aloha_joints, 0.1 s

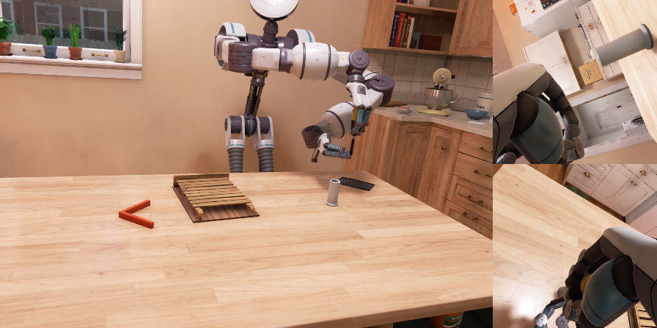R joints 108 10 -87 84 56 -94 86, 778 136 274, -14 -3 -99, 96 -26 -13, 19, tips 22 39 153, 33 78 155, 9 80 154. L joints 93 35 -113 106 -32 -85 37, 783 135 167, 77 64 -7, -64 75 -17, 0, tips 25 -49 133, 28 -65 136, 9 -55 82. Torso joints 489. Base. Camera 2050 -702 539, -91 30 -29, 29 96 8
[1.630, 0.618, -1.968, 1.856, -0.553, -1.491, 0.650, 0.00, 0.025, -0.049, 0.133, 0.028, -0.065, 0.136, 0.009, -0.055, 0.082, 1.879, 0.178, -1.526, 1.461, 0.976, -1.632, 1.498, 0.16, 0.022, 0.039, 0.153, 0.033, 0.078, 0.155, 0.009, 0.080, 0.154, 0.489, 0.000, 0.000, 0.000]

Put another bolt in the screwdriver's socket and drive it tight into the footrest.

[1.630, 0.618, -1.968, 1.856, -0.553, -1.492, 0.649, 0.00, 0.024, -0.053, 0.131, 0.029, -0.063, 0.134, 0.009, -0.055, 0.082, 1.874, 0.179, -1.526, 1.461, 0.974, -1.628, 1.497, 0.04, 0.022, 0.062, 0.145, 0.032, 0.069, 0.152, 0.008, 0.066, 0.148, 0.489, 0.000, 0.000, 0.000]
